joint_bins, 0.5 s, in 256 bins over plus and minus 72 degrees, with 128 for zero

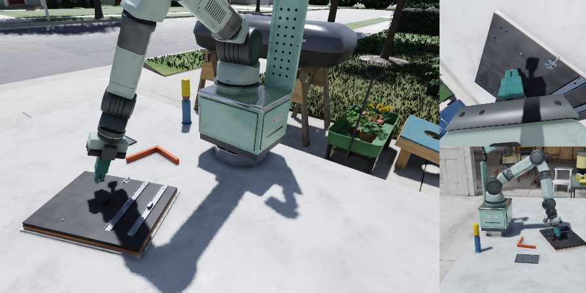R joints -7 54 -24 118 -48 -14 -21, 472 -160 69, 32 -19 -93, -85 38 -37, 2. Camera 778 489 527, -70 -53 -48, -61 79 3

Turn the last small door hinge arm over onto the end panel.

170 128 149 130 105 88 151 0
